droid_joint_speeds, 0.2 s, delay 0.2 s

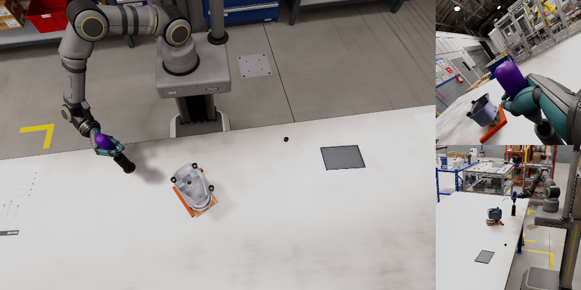R joints 63 56 5 93 73 83 -65, 421 -205 185, 20 96 -21, 98 -21 -2, 0, tips 13 37 102, 18 47 103, 4 38 103. Torso joints 581. Base. Camera 801 108 870, -46 0 -89, 9 100 -4

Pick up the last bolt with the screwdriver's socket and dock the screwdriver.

[0.00, 0.11, 0.00, -0.07, 0.00, -0.02, -0.04, 1.00, 0.000, 0.000, 0.000, 0.000, 0.000, 0.000, 0.000, 0.000, 0.000, 0.000, 0.000, 0.000, 0.00]
